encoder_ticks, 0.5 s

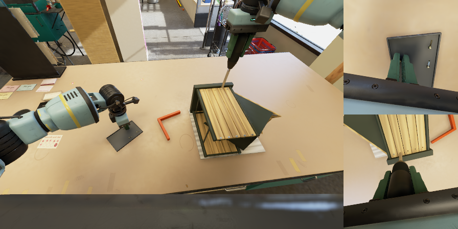R joints 127 25 -89 58 97 -102 27, 628 -223 343, 1 0 -100, -11 99 0, 36. L joints 87 37 -80 85 -111 81 -16, 536 225 18, 0 0 -100, -90 -44 -1, 7. Torso joints 433. Base. Head 0 52. Camera 174 0 576, 62 0 -79, 0 -100 0
3499,2329,1034,2702,3153,888,2358,36,3035,2469,1133,3013,785,2970,1867,7,433,0,0,2048,2047,2640

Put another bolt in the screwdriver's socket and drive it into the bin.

3496,2334,1034,2715,3150,891,2365,26,3031,2475,1132,3040,784,2977,1887,11,433,0,0,2048,2047,2640
